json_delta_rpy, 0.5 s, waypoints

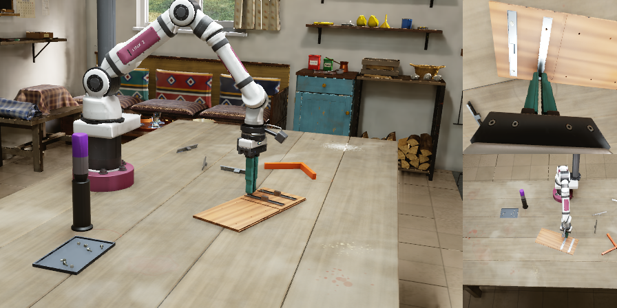R 425 27 793, 0 0 -100, -32 -95 0, 5. Camera 752 -1339 1242, -26 93 -25, 96 28 4

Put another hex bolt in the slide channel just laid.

{"arm": {"position": {"x": 0.1, "y": 0.9, "z": -5.0}, "grip": 0.00}}
